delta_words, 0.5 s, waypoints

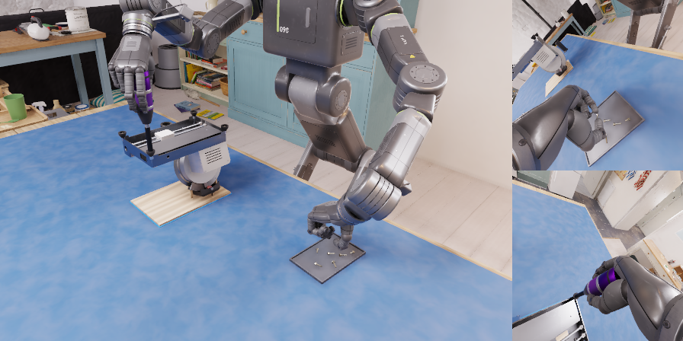R -236 305 840, 1 100 -3, -8 -3 -100, 28, tips 17 27 124, 23 70 125, 5 69 124, -10 43 56, -22 42 51. L 166 586 723, -2 100 3, 50 3 -86, 4, tips 18 -33 106, 18 -60 108, 7 -44 74, -10 -40 66, -22 -39 59. Base. Camera 621, 0 49 87, 100 0 0

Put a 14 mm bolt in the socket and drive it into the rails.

R left 2 up 16 near 1 tipaway 1 close 15t502533487i498484496m500485494r500500500l500500500 L left 1 down 1 near 1 close 1t500500500i500500500m500500500r500500500l500499499 B500500500
